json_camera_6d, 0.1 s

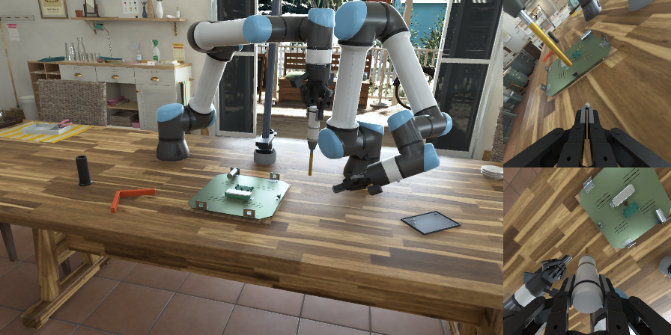R 197 -173 1160, -1 93 36, -54 -31 78, 35. L 289 66 1204, -84 35 41, 51 26 82, 2. Camera 1338, 1 -93 -37
{"right": {"position": [0.197, -0.173, 1.160], "rotation": [-0.841, 0.189, -0.506, -0.541, -0.310, 0.782], "gripper": 0.035}, "left": {"position": [0.289, 0.066, 1.204], "rotation": [-0.183, -0.900, 0.394, 0.511, 0.255, 0.821], "gripper": 0.002}}

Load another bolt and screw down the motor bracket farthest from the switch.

{"right": {"position": [0.197, -0.174, 1.159], "rotation": [-0.841, 0.189, -0.506, -0.540, -0.310, 0.782], "gripper": 0.023}, "left": {"position": [0.273, 0.061, 1.212], "rotation": [-0.214, -0.944, 0.251, 0.453, 0.132, 0.882], "gripper": 0.000}}
